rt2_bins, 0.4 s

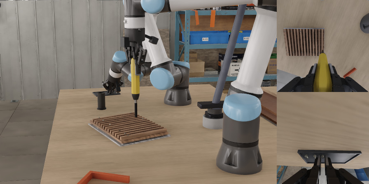R 406 -661 30, 16 -60 -79, 97 25 0, 9. L 370 150 296, -2 -1 -100, -36 93 0, 29. Camera 569 1569 539, -14 -96 -23, -99 15 0

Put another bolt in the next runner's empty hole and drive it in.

0 128 128 128 127 128 128 237 128 128 128 128 128 128 197
